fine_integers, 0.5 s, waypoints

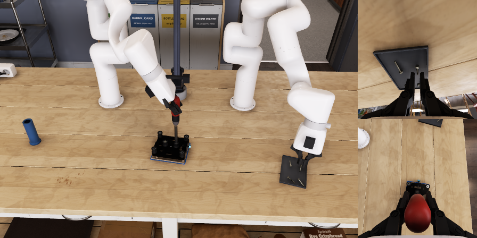R 412 16 240, 1 50 -86, 100 0 1, 34. L 490 505 47, 24 -10 -97, 39 92 0, 10. Camera 1351 71 936, -78 -4 -63, -4 100 -1
41170,1611,24005,-19304,-19253,-5265,3439,49022,50502,4703,5755,28226,-709,980

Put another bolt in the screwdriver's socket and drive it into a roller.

40975,1604,23384,-19293,-19275,-5227,2,49029,50494,4699,5755,28227,-709,926
